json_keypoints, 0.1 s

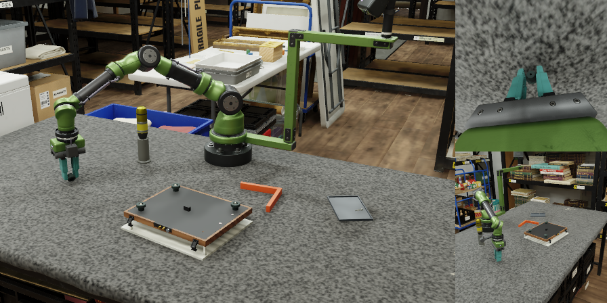R 415 -355 30, -4 -7 -100, -87 50 0, 24. Camera 1615 794 731, -84 -41 -36, -44 90 1
{"arm": {"points": [420.0, -346.5, 149.4, 434.6, -365.9, 29.8, 396.3, -343.9, 29.7]}}

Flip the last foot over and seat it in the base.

{"arm": {"points": [409.1, -364.9, 147.7, 423.0, -361.8, 28.1, 405.6, -351.8, 28.0]}}
